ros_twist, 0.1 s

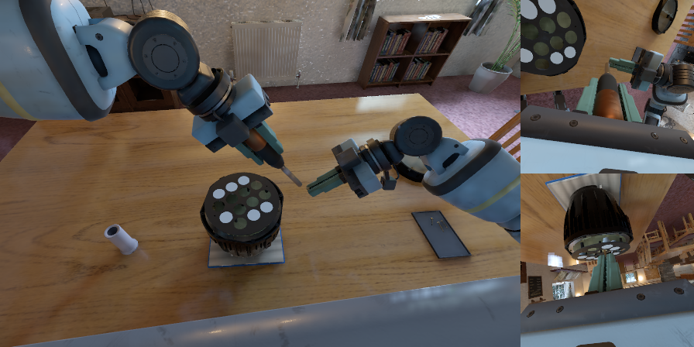R 425 -163 237, -1 78 -63, -100 0 1, 2. L 426 -56 361, 0 -57 -82, 0 -82 57, 31. Base. Camera 147 -9 628, 65 -8 -75, -12 -99 0

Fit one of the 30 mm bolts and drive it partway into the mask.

right_twist: {linear: {x: 0.000, y: 0.000, z: 0.000}, angular: {x: 0.00, y: 0.00, z: 0.00}}
right_gripper: {position: 0.000}
left_twist: {linear: {x: 0.000, y: 0.000, z: 0.000}, angular: {x: 0.00, y: 0.00, z: 0.00}}
left_gripper: {position: 0.001}
cmd_vel: {linear: {x: 0.000, y: 0.000}, angular: {z: 0.00}}
